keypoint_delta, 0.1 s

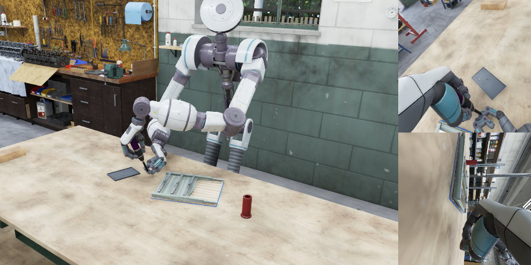R -246 811 1669, -58 53 -62, 64 -17 -75, 0, tips 24 50 133, 28 65 135, 9 55 86. L -287 685 1636, 32 90 28, 83 -41 38, 23, tips 20 -30 153, 34 -72 154, 8 -75 154. Base. Camera 1608, 1 33 94, 100 -3 0

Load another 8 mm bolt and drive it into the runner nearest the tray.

R500499500t499504498i501498499m500500500 L500501499485505501514493504t505463488i496517493m499518491 B500500500
